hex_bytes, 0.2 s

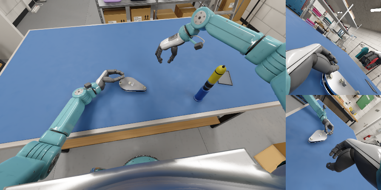R 114 404 461, 0 100 0, -98 0 20, 25, tips 15 27 124, 24 67 126, 6 67 125. L -115 474 420, 99 8 15, 15 1 -99, 6, tips 15 -37 124, 21 -57 125, 4 -59 125. Base. Head -8 58. Camera 1296, 0 85 53, 100 0 0

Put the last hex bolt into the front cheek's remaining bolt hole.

800800800800800800BBA8008008008008008008008008007EA80080180283C814FA1800800800800800800800800800800800800800800
